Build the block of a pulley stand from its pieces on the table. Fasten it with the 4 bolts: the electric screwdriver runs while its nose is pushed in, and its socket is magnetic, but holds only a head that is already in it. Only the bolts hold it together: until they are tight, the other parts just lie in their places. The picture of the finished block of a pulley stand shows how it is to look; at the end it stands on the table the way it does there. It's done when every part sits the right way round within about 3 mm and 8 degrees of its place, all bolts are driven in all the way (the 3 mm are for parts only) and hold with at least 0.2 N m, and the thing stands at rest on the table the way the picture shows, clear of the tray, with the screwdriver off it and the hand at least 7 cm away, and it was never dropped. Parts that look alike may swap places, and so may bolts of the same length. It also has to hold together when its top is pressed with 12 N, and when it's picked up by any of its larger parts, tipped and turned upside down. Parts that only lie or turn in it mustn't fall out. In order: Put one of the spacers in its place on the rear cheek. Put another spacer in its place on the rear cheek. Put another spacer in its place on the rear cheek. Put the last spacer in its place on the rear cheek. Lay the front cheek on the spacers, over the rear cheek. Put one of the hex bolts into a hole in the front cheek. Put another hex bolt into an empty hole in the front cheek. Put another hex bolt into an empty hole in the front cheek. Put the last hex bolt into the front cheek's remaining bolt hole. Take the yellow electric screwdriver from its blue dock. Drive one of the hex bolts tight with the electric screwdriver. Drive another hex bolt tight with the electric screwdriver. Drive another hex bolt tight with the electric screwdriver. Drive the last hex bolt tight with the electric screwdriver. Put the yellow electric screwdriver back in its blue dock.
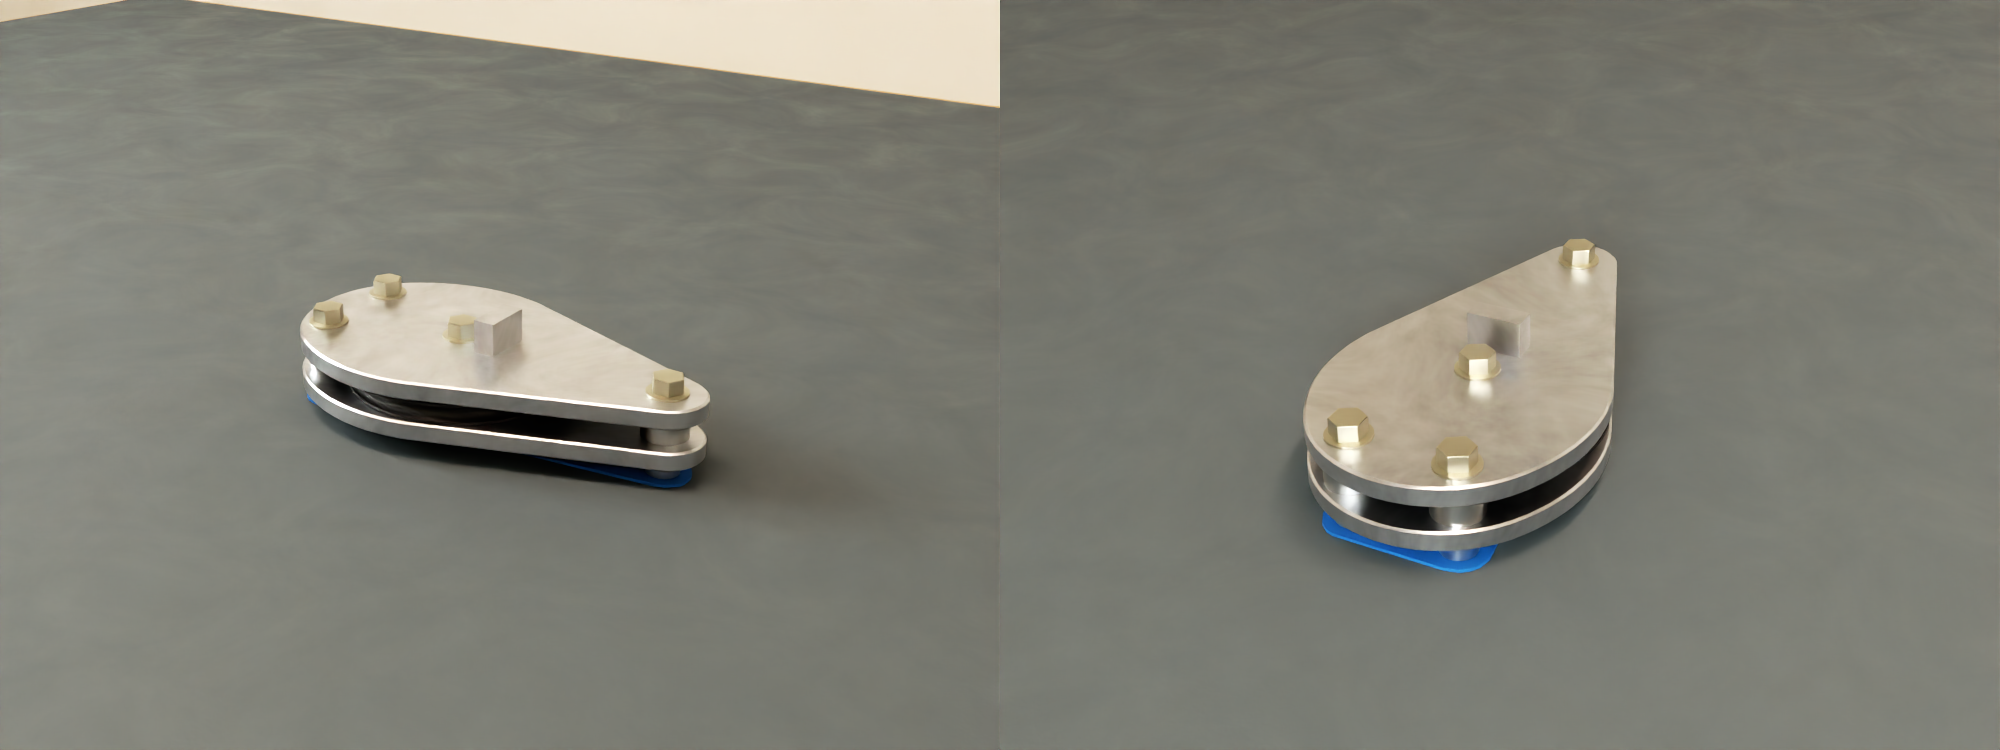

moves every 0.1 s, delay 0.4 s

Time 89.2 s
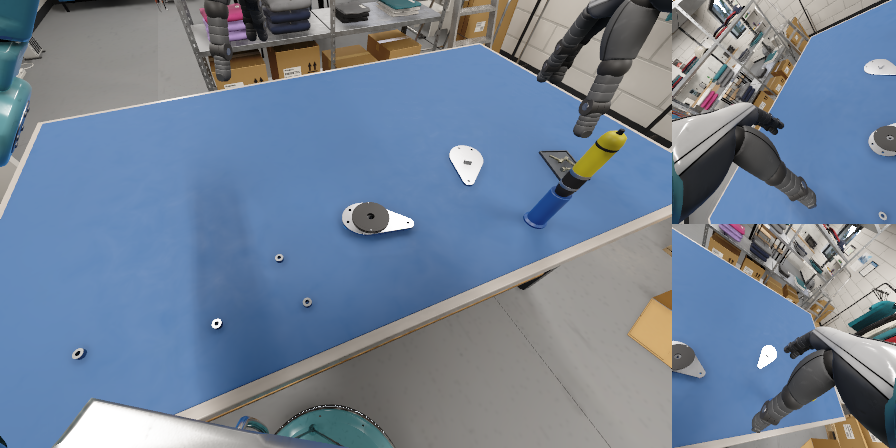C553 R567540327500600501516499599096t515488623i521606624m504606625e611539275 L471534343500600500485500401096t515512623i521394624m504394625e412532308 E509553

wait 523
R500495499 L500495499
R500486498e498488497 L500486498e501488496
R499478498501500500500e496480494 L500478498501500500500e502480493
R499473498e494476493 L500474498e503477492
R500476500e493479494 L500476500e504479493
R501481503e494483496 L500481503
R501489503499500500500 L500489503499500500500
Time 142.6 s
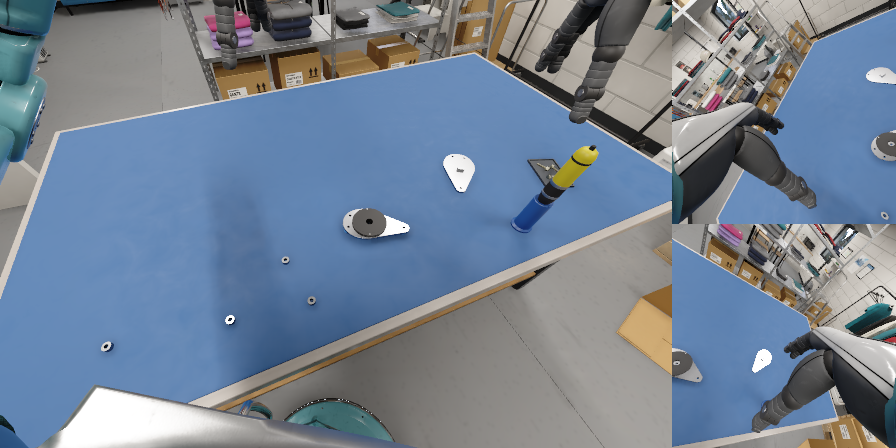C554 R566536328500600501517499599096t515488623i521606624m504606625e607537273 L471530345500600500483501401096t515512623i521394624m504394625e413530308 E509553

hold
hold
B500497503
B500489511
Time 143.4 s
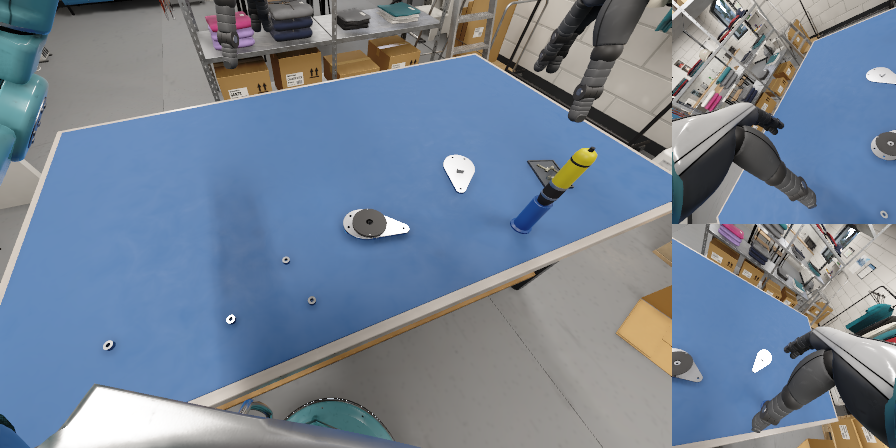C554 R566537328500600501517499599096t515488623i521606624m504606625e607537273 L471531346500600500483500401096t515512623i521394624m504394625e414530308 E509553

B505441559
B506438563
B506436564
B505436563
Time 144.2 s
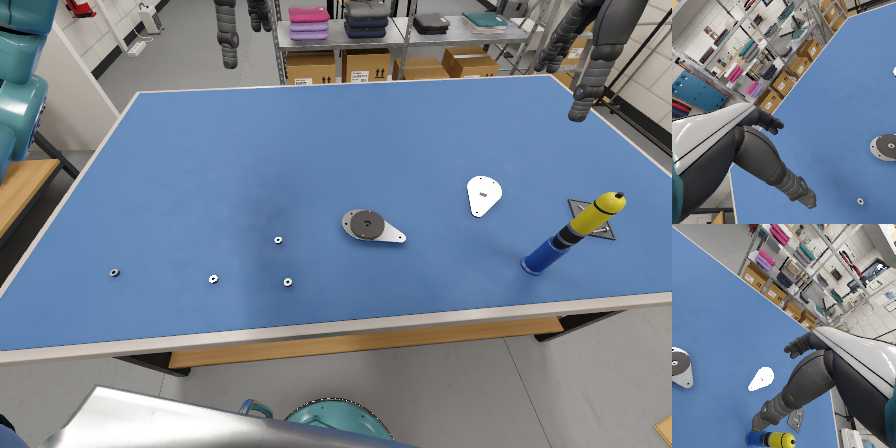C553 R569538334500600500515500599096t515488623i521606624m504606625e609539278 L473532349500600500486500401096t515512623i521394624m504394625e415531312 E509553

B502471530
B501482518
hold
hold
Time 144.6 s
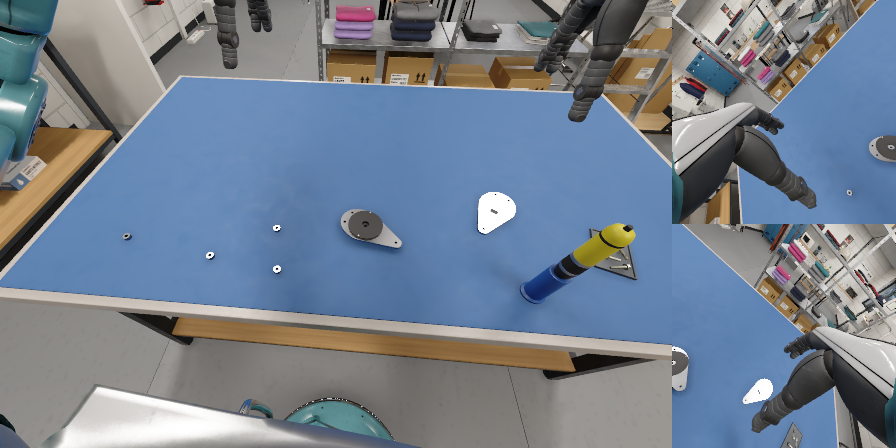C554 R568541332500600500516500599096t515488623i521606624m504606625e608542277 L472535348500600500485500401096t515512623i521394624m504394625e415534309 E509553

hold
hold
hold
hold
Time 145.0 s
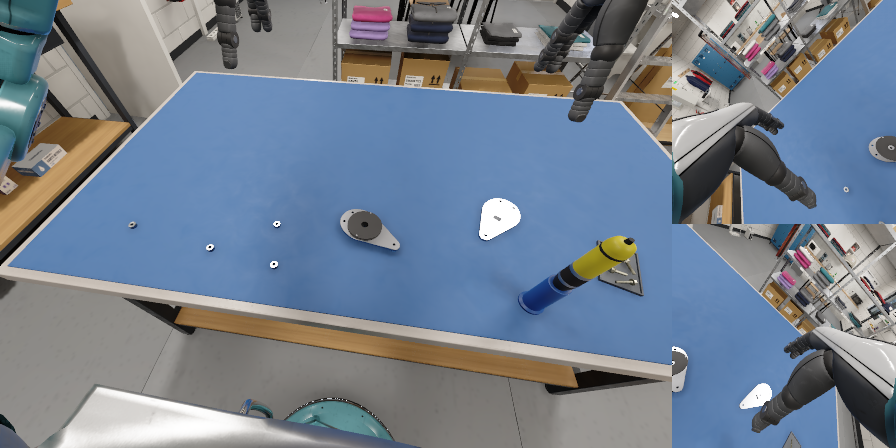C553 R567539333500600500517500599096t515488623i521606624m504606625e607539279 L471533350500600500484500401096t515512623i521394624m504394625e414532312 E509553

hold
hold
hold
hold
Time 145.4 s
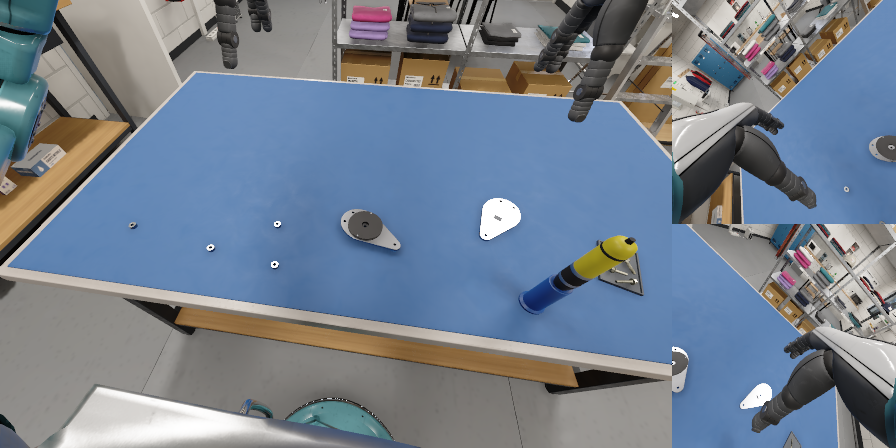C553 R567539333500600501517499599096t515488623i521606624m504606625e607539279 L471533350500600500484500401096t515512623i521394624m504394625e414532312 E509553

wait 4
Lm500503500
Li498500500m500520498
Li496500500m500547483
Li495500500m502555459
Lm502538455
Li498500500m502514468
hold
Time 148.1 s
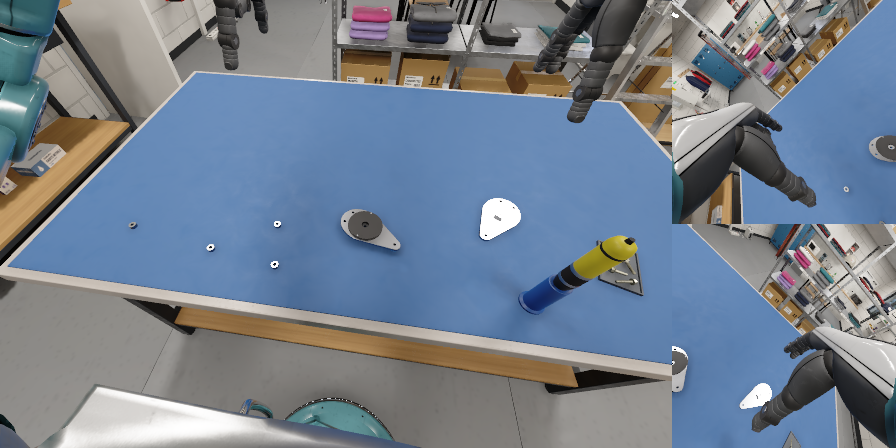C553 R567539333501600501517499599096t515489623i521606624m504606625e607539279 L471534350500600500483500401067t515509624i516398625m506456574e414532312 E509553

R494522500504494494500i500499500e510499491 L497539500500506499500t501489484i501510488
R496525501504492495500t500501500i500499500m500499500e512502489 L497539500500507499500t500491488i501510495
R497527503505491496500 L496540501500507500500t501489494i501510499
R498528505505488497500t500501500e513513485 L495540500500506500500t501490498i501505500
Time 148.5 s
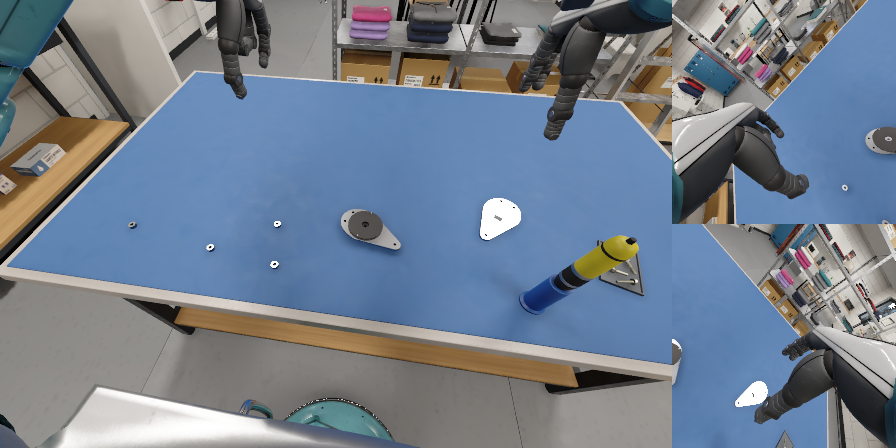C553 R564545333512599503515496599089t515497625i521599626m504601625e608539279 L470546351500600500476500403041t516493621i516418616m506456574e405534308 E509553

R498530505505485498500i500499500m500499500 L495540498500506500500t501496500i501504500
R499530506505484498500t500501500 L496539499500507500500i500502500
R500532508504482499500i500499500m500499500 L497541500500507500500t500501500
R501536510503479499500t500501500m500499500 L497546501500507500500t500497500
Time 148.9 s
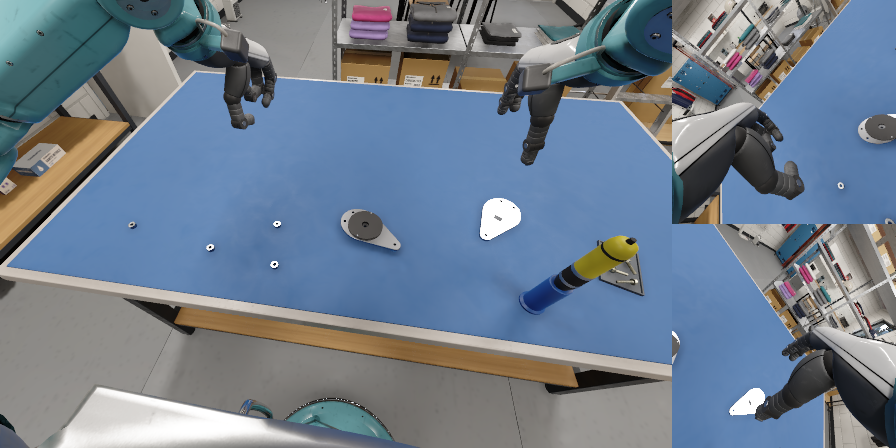C553 R562556334518598511503488599086t515498626i521598626m504600625e612540274 L468562351500600500467500406021t517479607i517431608m506456574e399543304 E509553

R502538512501476499500t500501500i500499500m500499500 L497550501500508500500t500499500i500501500
R503537514498474499500m500499500 L496553501500508500500t500498499i501503499m500500498
R505533515496473500500 L495555500500509499500t500498499m500500497e492516486
R507530515494474500500t500501500m500499500 L495557500500509499500m500500497
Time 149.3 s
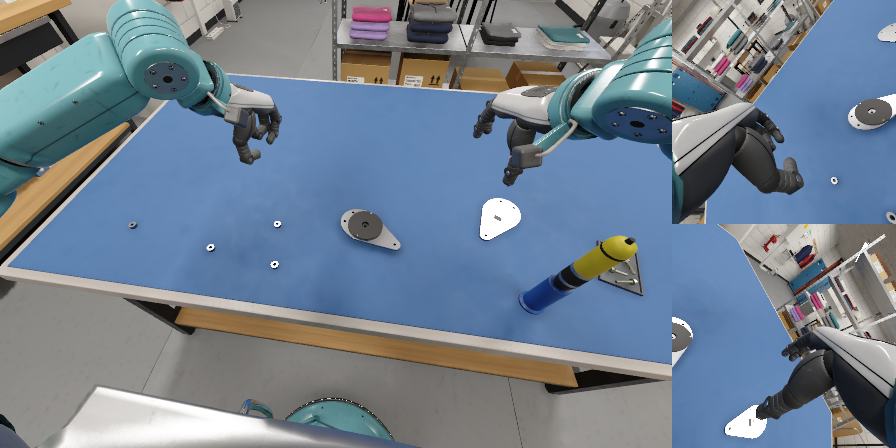C553 R562569338517596521478483596084t515499626i521597626m504599625e617548267 L467580351500600500458500409017t517477607i517433608m506456574e394551299 E509553

R507527514492475501500i500499500 L496554500500509500500i499498500m500500502
R506523513489476502500 L496550500500508500500i499498501
R507519513488478502500m500499500 L497540500500506500500
R506517512488479502500 L498528500500504500500
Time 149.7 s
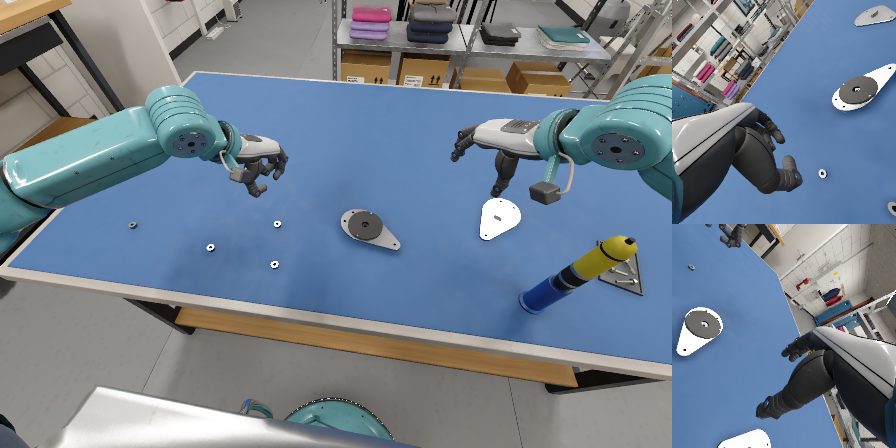C553 R563584343510597523444487582082t515500626i521596626m504598625e620553261 L465602351500600500447500415013t517474606i518436607m506456572e390559294 E509553

R504514510490483502500 L499515501
R503509507494489501500 L500506500501501500500
R502505503497494500500 L500501500
L500499500500500500500
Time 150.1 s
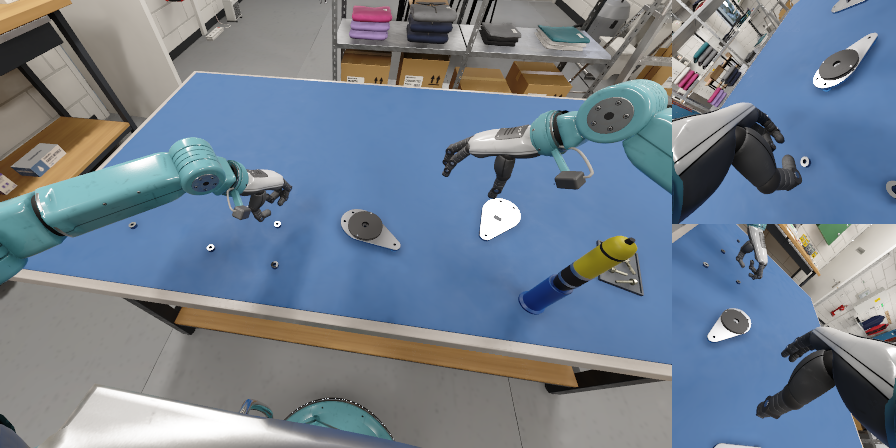C553 R566594348502600509421496561080t516501626i521595626m504597625e616554266 L464621351500600499439499421013t517473606i517434608m506456574e390566290 E509553

hold
hold
hold
hold
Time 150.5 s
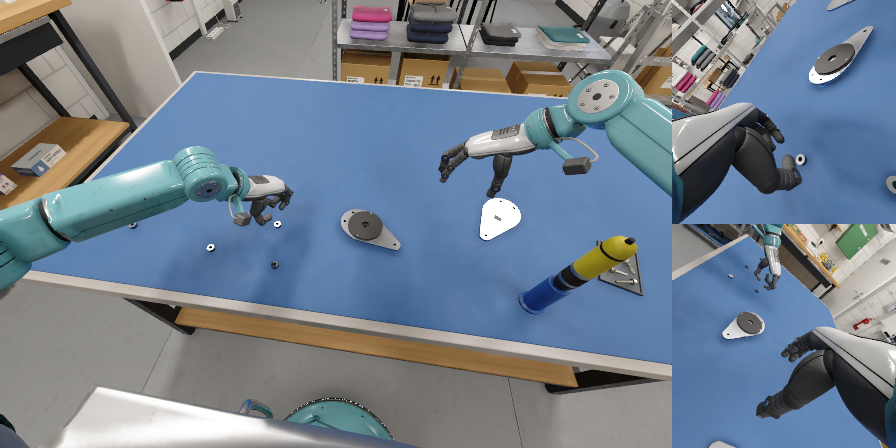C553 R567597350499600501413499549080t516501626i521595626m504597625e610555273 L464624351500600500437500422013t517473606i517434608m506456574e390567289 E509553

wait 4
L499503500
L499509500
L498516500
L498522500
L498522499
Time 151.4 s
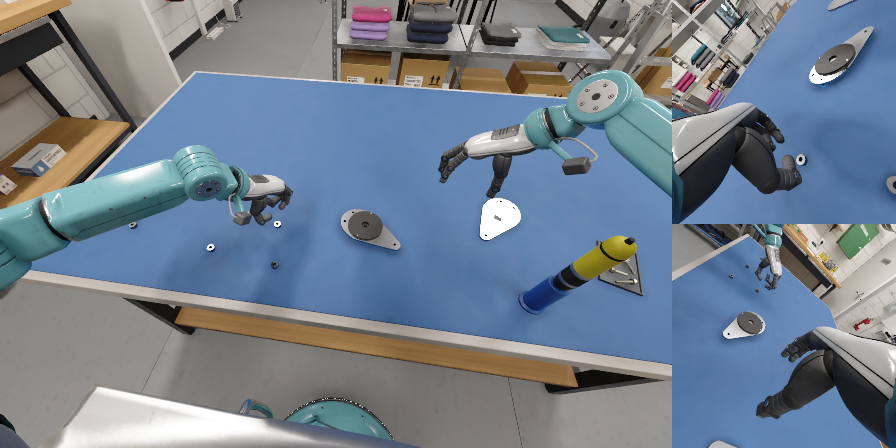C553 R567597350500600501413500549080t516501626i521595626m504597625e610555273 L464624351500600500438500422013t517473606i517434608m506456574e390567290 E509553

L499517500
L500512500
L500509500
L500507500
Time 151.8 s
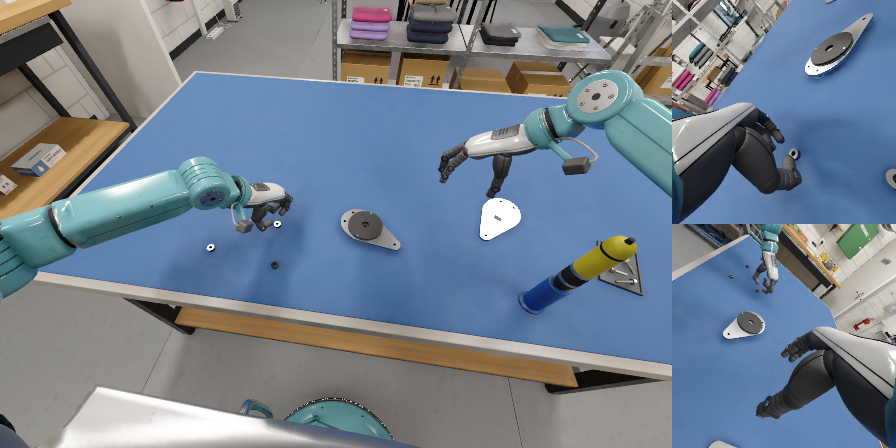C553 R567597350500600501413500549080t516501626i521595626m504597625e610555273 L463631351500600499438500422013t517473606i517434608m506456574e391569289 E509553

hold
Li500499501
Lt500498501i500502501
R500500501 Lt500496501i500504501
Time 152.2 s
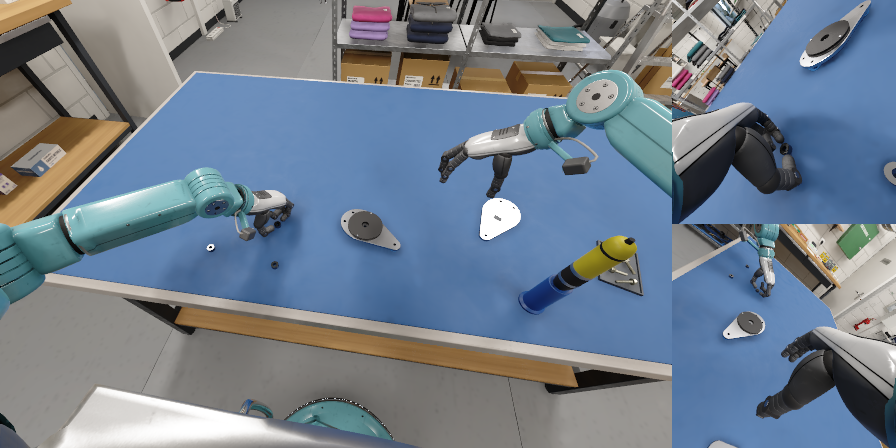C553 R567597350500600501413500549080t516501626i521595626m504597625e610555273 L463635351500600500438500422013t517473606i517434607m506456574e392572288 E509553

hold
Lt501496500i501505500
Lt501496500
hold
Lt500497500
Lt500501500i499500500
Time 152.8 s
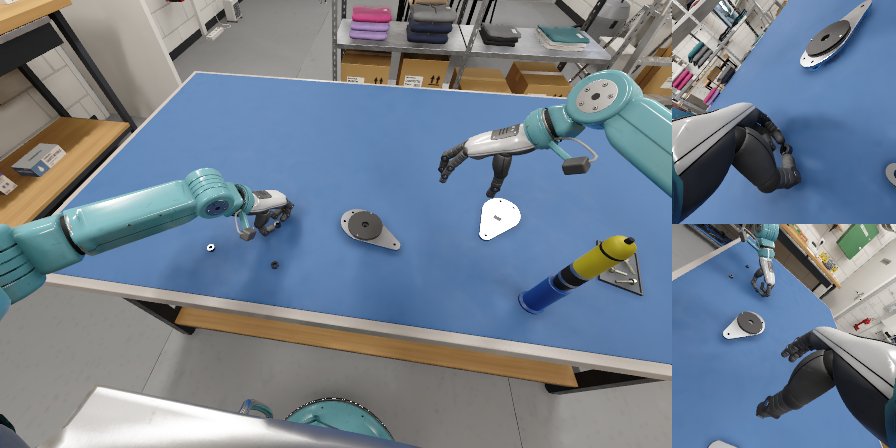C553 R567597350500600501413500549080t516501626i521595626m504597625e609555274 L463635352501600500438500422010t517471607i518437608m506456574e392572288 E509553

Lt500499499i500502499m500500499
Lt501497498i501504498m500500497
Lt501496498i501505498
Lt501496499m500500497
Lm500500497
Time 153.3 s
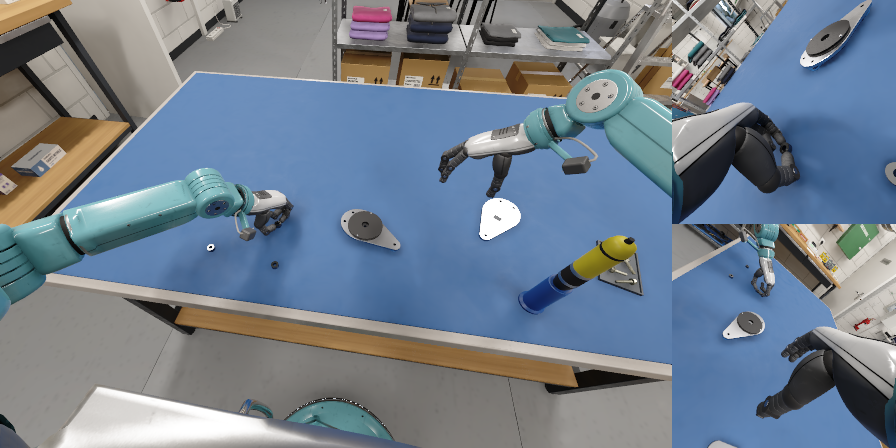C553 R567597351500600501413500549080t516501626i521595626m504597625e609555274 L463635351500600500438500422006t517469606i518439607m506456574e392572288 E509553

Li501505499m500500497
Lm500500497
Lt500496499m500500497
Lm500500497
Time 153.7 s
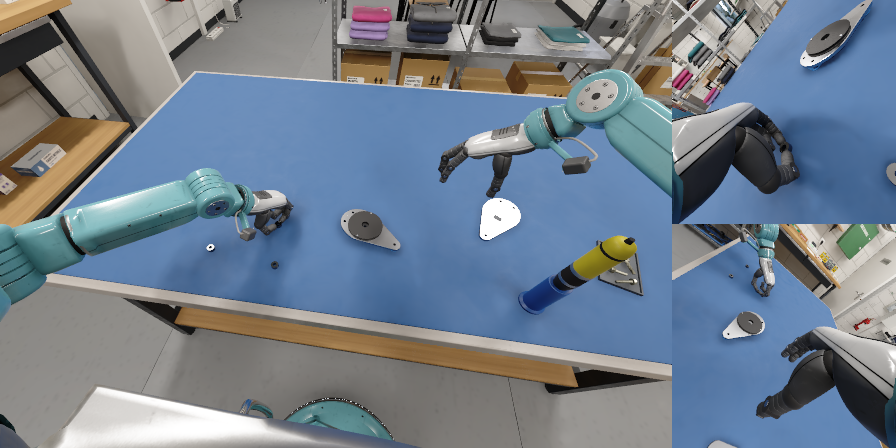C553 R567597350500600501413500549080t516501626i521595626m504597625e609555274 L463636351500600500438500422004t518467606i518440606m506456571e392572288 E509553

Lt500496498m500500497
Lm500500497
L500501499i500506498m500499498
L500499499m500499498e499496502
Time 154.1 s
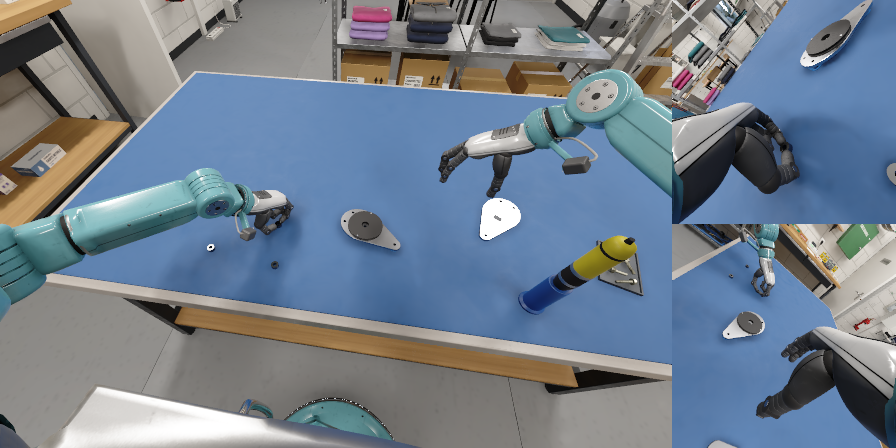C553 R567597350500600501413500549080t516501626i521595626m504597625e609555274 L463636352501600500438500422004t518467606i519440607m506456567e392572288 E509553

L500495499
L499489499
L501483499i501505498
L504479499t500497499
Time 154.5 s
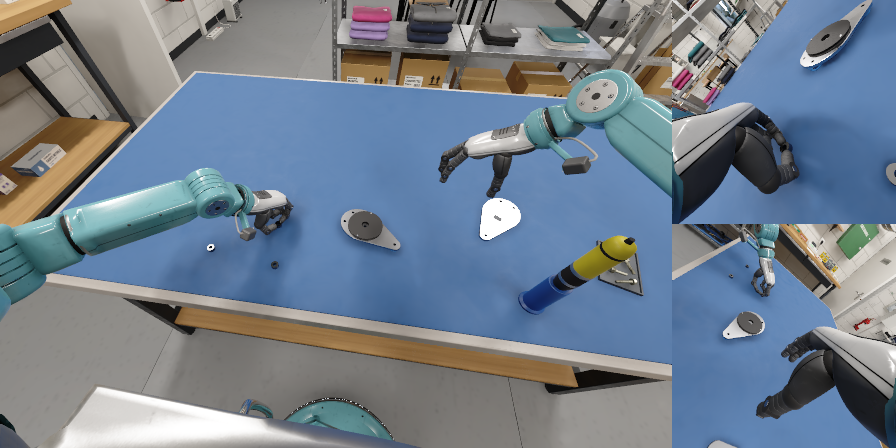C553 R567597350500600501413500549080t516501626i521595626m504597625e609555274 L463635351500600500438500422004t518467606i518440607m506456563e392572288 E509553

L515481497
L529487494
L543494491
L551497489i501504498
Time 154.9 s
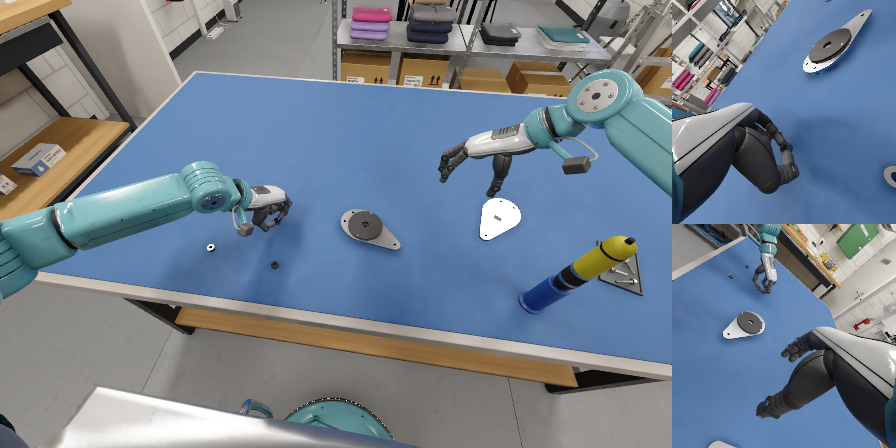C553 R567597350500600501413500549080t516501626i521595626m504597625e610555274 L463630351500600500438500422004t518467606i518441608m506455562e391569289 E509553

L555498488t500498499m500500501
L555498487e539512516
L554498487
L554498487
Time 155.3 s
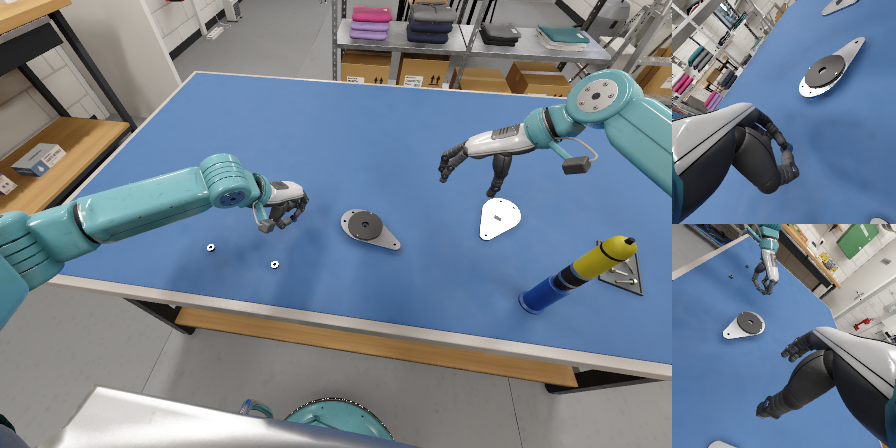C553 R567597350500600501413500549080t516501626i521595626m504597625e610555274 L477626348500600500438500422004t518467606i518441608m506455562e396571292 E509553

L554498488
L553498488
L552498488e546504506
L551498488m500500501
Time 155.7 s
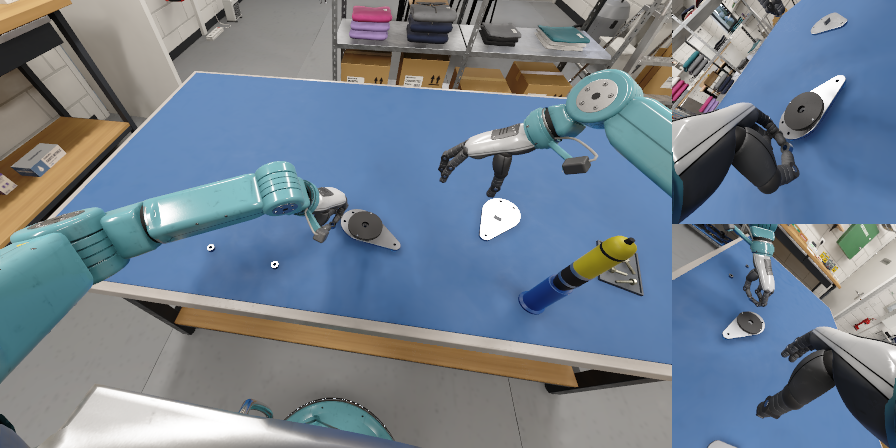C553 R567597350500600501413500549080t516501626i521595626m504597625e609555274 L499625343500600499438500422004t518467606i519441608m506455563e413577299 E509553

L542502490
L530506492
L515511496
L506513498
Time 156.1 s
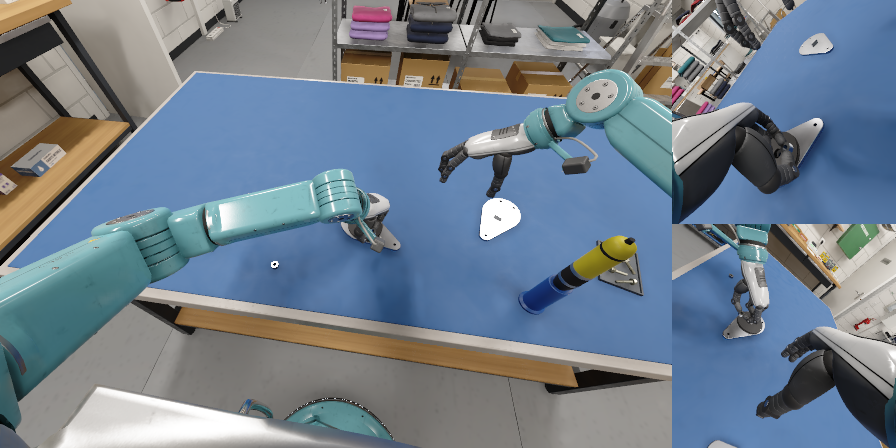C553 R567597350500600501413500549080t516501626i521595626m504597625e609555274 L521624338500600499438499422004t518467606i519441608m506455563e432580302 E509553

L501510499t499498499
hold
hold
hold
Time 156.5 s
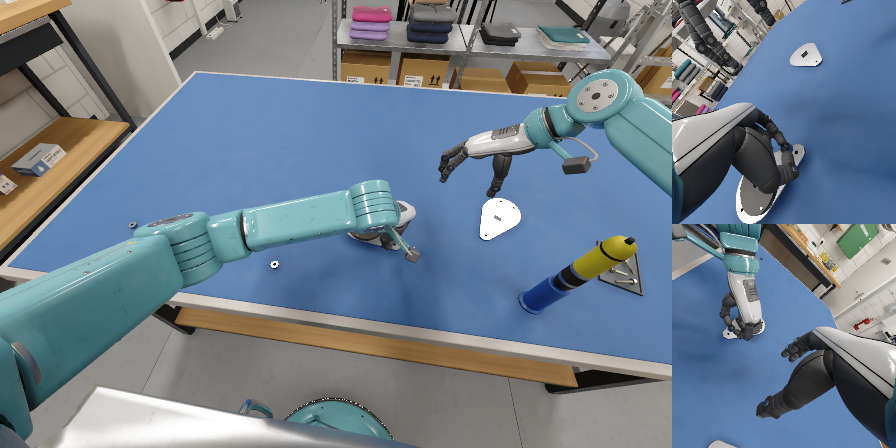C553 R567597350500600501413500549080t516501626i521595626m504597625e609555274 L532626335500600499438499422004t518467606i519441608m506455564e445581301 E509553

hold
hold
hold
hold
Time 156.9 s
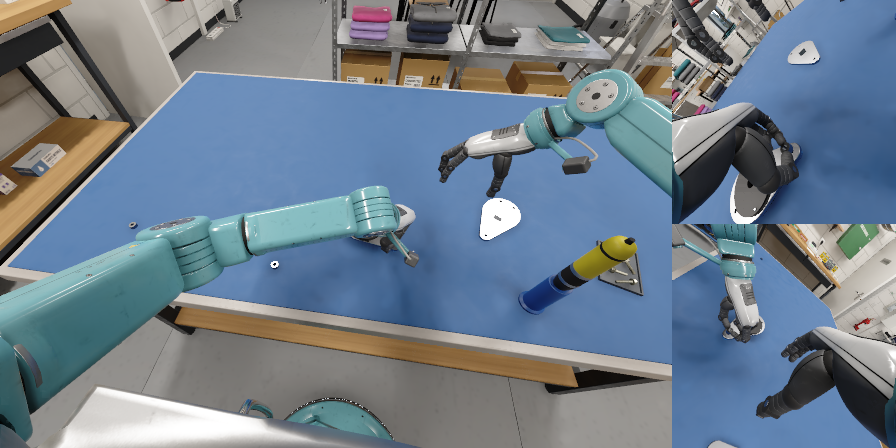C553 R567597350500600501413500549080t516501626i521595626m504597625e609555274 L532629335500600500438500422004t517467606i519441608m506455564e445582301 E509553

L500501501
L501503501
L502505500
L501506500
L500506500
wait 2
Lt501498499
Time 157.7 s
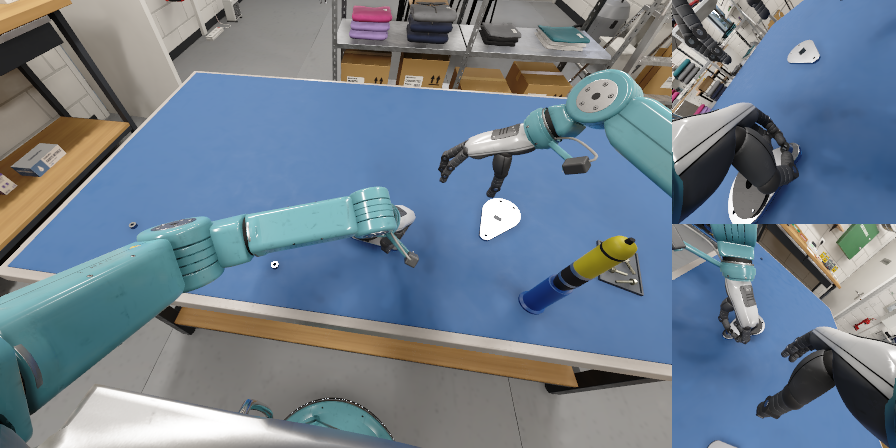C553 R567597350500600501413500549080t516501626i521595626m504597625e610555274 L533630335500600500438500422004t517467606i519441608m506455564e445583300 E509553

hold
hold
hold
hold
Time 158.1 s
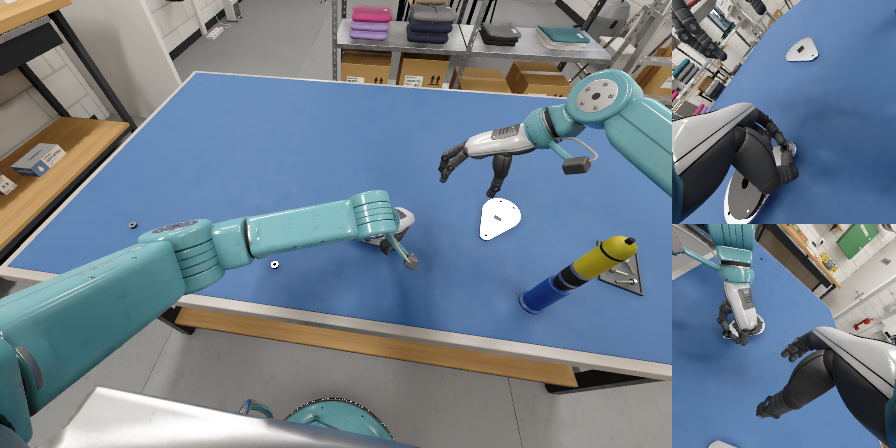C553 R567597350500600501413500549080t516501626i521595626m504597625e610555274 L533632335500600500438500422004t517467606i519441608m506455564e445583300 E509553

hold
L500500501
hold
hold
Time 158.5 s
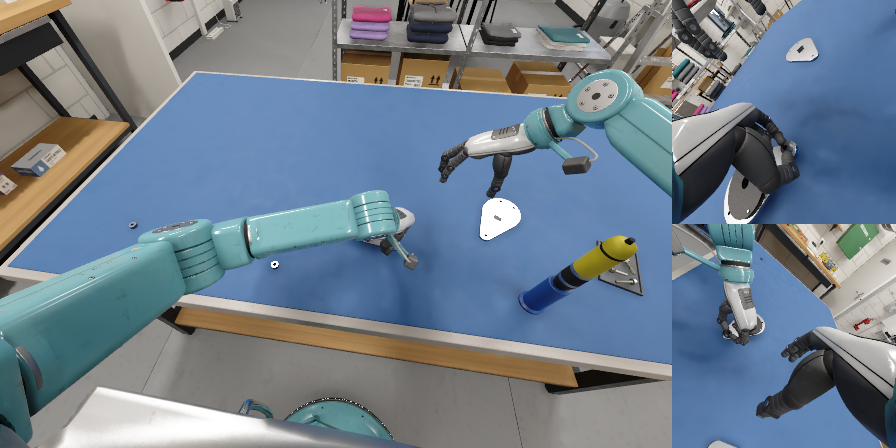C553 R567597350500600501413500549080t516501626i521595626m504597625e609555274 L533632335500600500438500422005t518467607i519441608m506455564e445583300 E509553

hold
Lm500500499
hold
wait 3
L499500500
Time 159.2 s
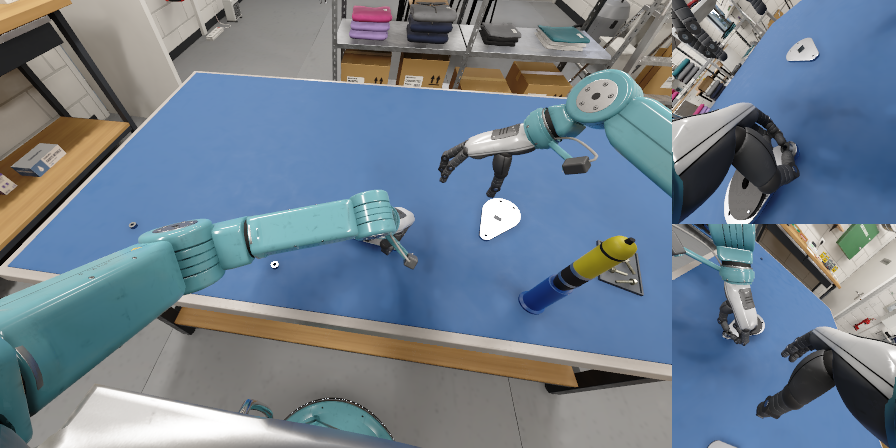C553 R567597350500600501413500549080t516501626i521595626m504597625e609555274 L533632335500600500438500422005t518467607i519441608m506455564e446583300 E509553

hold
L498500500
hold
hold
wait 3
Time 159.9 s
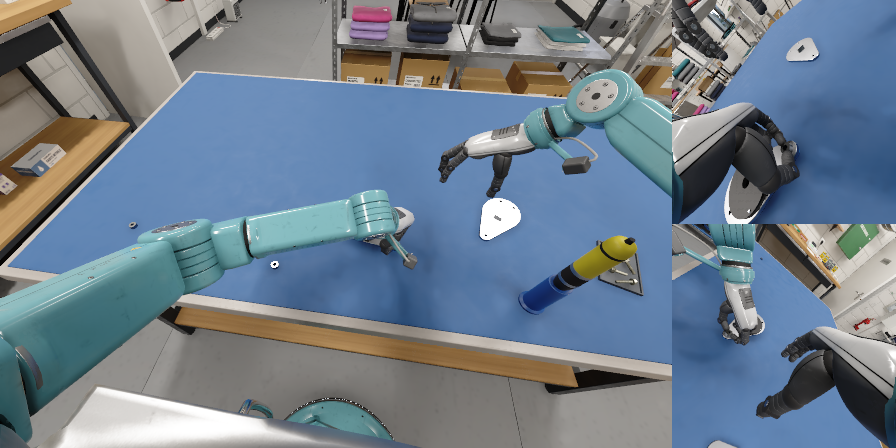C553 R567597350500600501413500549080t516501626i521595626m504597625e609555274 L532632335500600500438500422005t518467607i519441608m506455563e445583300 E509553

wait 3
Li500503499
Lt500499500i500501500
Lt500501500i500499500
Lt500502500i500498500
Lt500502500
Lt500503500i500498500
Lt500504500i500497500
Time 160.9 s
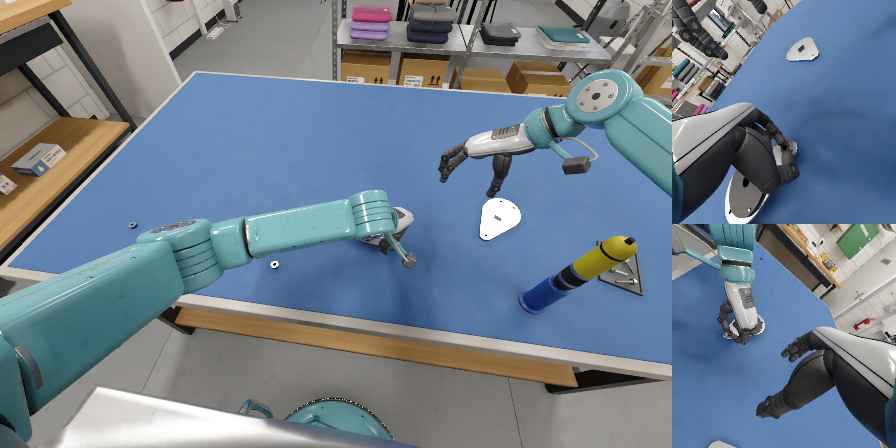C553 R567597350500600501413500549080t516501626i521595626m504597625e609555274 L532632335500600500438500422005t518467607i518441608m506455563e445583300 E509553

Lt500502500i500496500m500501504
hold
hold
Li499500500m500500503
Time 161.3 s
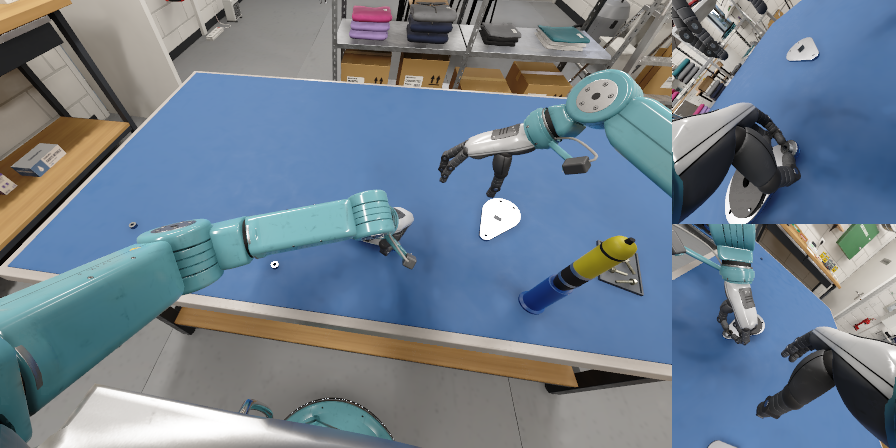C553 R567597350500600501413500549080t516501626i521595626m504597625e609555274 L532632335500600500438500422009t518470607i518438608m506455563e445583300 E509553

L500498500m500500504
L500495500m500500505
L500490500m500500504e498494505
L500487499m500500503
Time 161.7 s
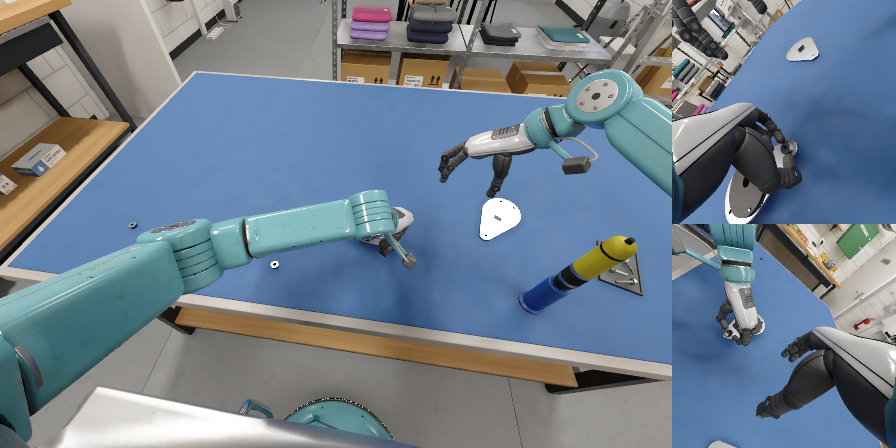C553 R567597350500600501413500549080t516501626i521595626m504597625e609555274 L532632335500600500438500422012t518472607i518434608m506456567e445583300 E509553

L500488500
L501491500
hold
hold
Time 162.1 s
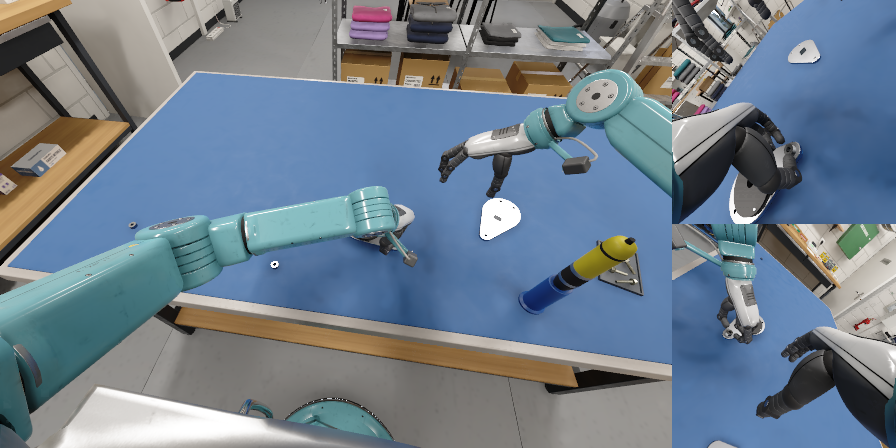C553 R567597350500600501413500549080t516501626i521595626m504597625e609555274 L532629335500600500438500422012t518472607i517435608m506456573e445582301 E509553

L500500500
hold
hold
hold
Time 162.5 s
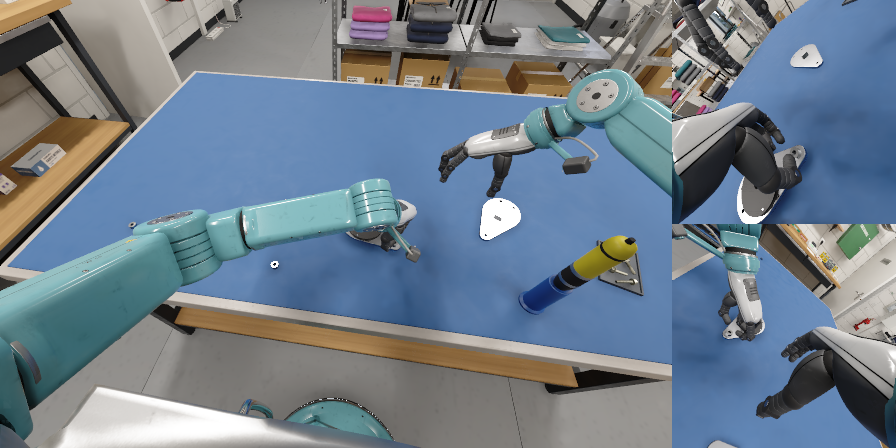C553 R567597350500600501413500549080t516501626i521595626m504597625e610555274 L532626335500600500438500422012t518472607i517435608m506456574e445580302 E509553

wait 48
L500497500
L500491501
L494487500
L480488496500502500500
L464492493500504500500t499500500i500499500
L452498492500505500500
L446503491499506500500e442497492
L444505489499507500500
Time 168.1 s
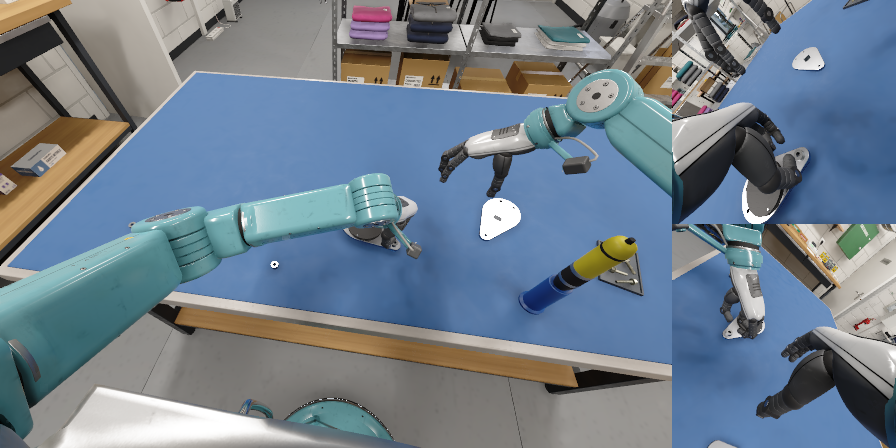C553 R567597350500600501413500549080t516501626i521595626m504597625e609555274 L531622335500600500438500422012t518472607i517435608m506456574e444579303 E509553

L444505489499507500500
L445506489500506500500
L445506491500506500500
L444506491499506500500
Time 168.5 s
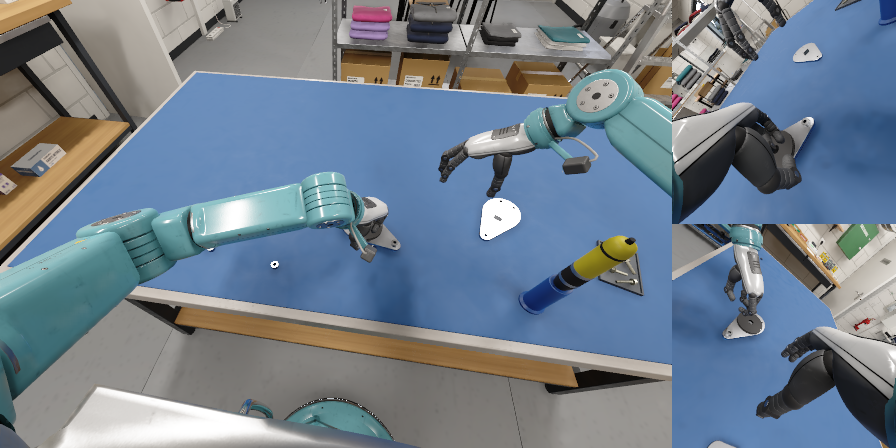C553 R567597350500600501413499549080t516501626i521595626m504597625e610555274 L513621332501600500432500426012t517472607i517434608m506456574e425579301 E509553

L445505492499506501500e452474475
L449505491500506501500
L457504492500505500500
L469503494499503500500
